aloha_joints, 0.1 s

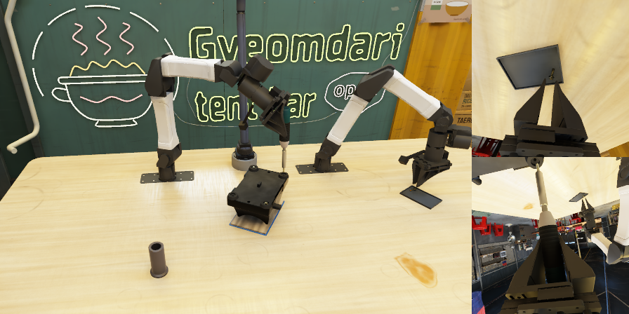R joints 63 -3 92 34 90 0, 256 86 264, 39 75 -54, -89 46 0, 31. L joints -60 21 98 58 90 37, 251 579 38, 3 5 -100, -99 -12 -4, 17. Camera 1266 -185 761, -86 10 -49, 12 99 1
[-1.052, 0.367, 1.714, 1.004, 1.564, 0.637, 0.23, 1.104, -0.046, 1.599, 0.590, 1.579, 0.005, 0.42]

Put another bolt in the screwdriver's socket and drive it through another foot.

[-1.052, 0.367, 1.714, 1.004, 1.564, 0.637, 0.23, 1.104, -0.034, 1.598, 0.590, 1.579, 0.005, 0.28]
